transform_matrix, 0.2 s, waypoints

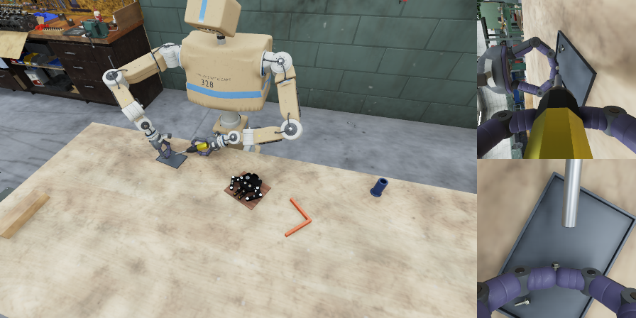R 339 -240 20, -8 28 -96, 96 27 0, 0, tips 0 -7 129, 0 5 130. L 309 -97 78, 22 -92 -33, -9 32 -94, 28, tips 0 24 130, 0 -20 130. Base. Camera 1049 408 916, -64 -23 -73, -29 96 -5
right matrix: -0.256 0.964 -0.077 0.339 0.922 0.267 0.281 -0.240 0.291 0.001 -0.957 0.020; gripper: 0.000; thumb: 0.000 -0.007 0.129; index: 0.000 0.005 0.130
left matrix: -0.971 -0.086 0.221 0.309 -0.237 0.322 -0.916 -0.097 0.007 -0.943 -0.334 0.078; gripper: 0.028; thumb: 0.000 0.024 0.130; index: 0.000 -0.020 0.130
base: 0.000 0.000 0.000

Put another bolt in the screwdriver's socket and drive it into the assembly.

right matrix: -0.252 0.964 -0.087 0.340 0.906 0.267 0.328 -0.240 0.339 0.004 -0.941 0.020; thumb: 0.000 -0.005 0.127; index: 0.000 0.001 0.128
left matrix: -0.971 -0.086 0.223 0.314 -0.239 0.325 -0.915 -0.116 0.006 -0.942 -0.336 0.072; gripper: 0.013; thumb: 0.000 0.007 0.121; index: 0.000 0.003 0.116
